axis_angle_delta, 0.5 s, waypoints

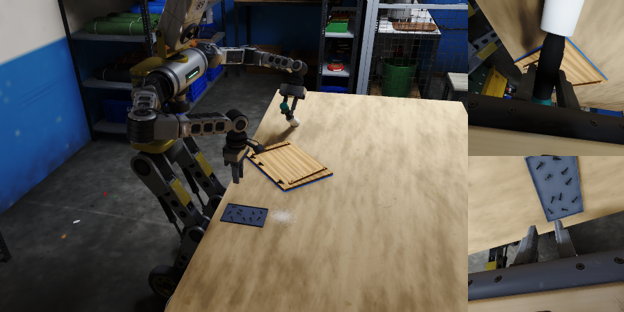R 399 -289 131, 0 0 -100, -1 -100 0, 26. L 421 274 125, -8 -62 -78, 99 -12 -1, 29. Base. Camera 822 -1346 888, -33 80 -51, 93 36 -4

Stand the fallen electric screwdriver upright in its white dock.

right position: 0.0 0.0 0.0
left position: 2.1 7.5 3.2; rotation: -0.89 -0.01 0.46 29.7; gripper: 2.0
base: 0.0 0.0 0.0
